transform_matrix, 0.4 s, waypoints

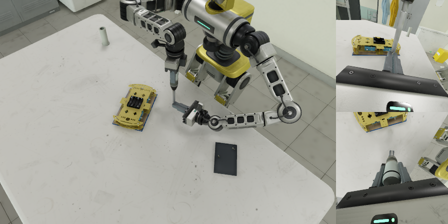R 349 81 1035, 0 0 -100, -84 -55 0, 35. L 347 89 853, 26 -96 -10, -97 -26 -1, 3. Base. Camera 858 651 1822, -38 -46 -80, -76 65 -1
right matrix: 0.547 -0.837 -0.001 0.349 -0.837 -0.547 0.004 0.081 -0.004 -0.001 -1.000 1.035; gripper: 0.035
left matrix: 0.018 -0.966 0.257 0.347 -0.094 -0.257 -0.962 0.089 0.995 -0.007 -0.096 0.853; gripper: 0.003
base: 0.000 0.000 0.000

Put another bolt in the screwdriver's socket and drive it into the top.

right matrix: 0.546 -0.838 0.002 0.348 -0.838 -0.546 -0.003 0.080 0.004 0.000 -1.000 1.027; gripper: 0.025
left matrix: 0.017 -0.966 0.257 0.348 -0.082 -0.257 -0.963 0.088 0.997 -0.005 -0.083 0.855; gripper: 0.004
